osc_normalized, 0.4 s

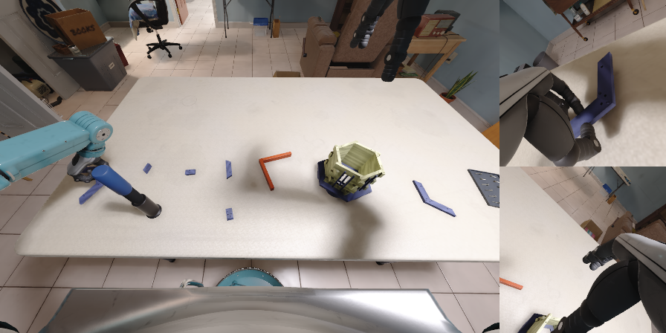R 468 -197 409, 0 0 -100, 100 0 0, 96, tips 15 -12 123, 21 106 124, 4 106 125. L 469 526 19, 1 0 -100, 54 -84 0, 7, tips 18 -31 106, 18 -62 108, 7 -45 63. Base. Head 0 55. Camera 167 0 525, 57 0 -82, 0 -100 0

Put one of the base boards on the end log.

[0.000, 0.000, 0.000, 0.000, 0.000, 0.000, -1.00, 0.000, 0.000, 0.000, 0.000, 0.000, 0.000, 0.000, 0.000, 0.000, 0.021, -0.183, 0.372, 0.001, 0.007, -0.267, 1.00, -0.004, -0.006, -0.004, 0.000, 0.000, 0.000, 0.000, 0.000, 0.000, 0.000, 0.000, 0.000, 0.000, 0.000]
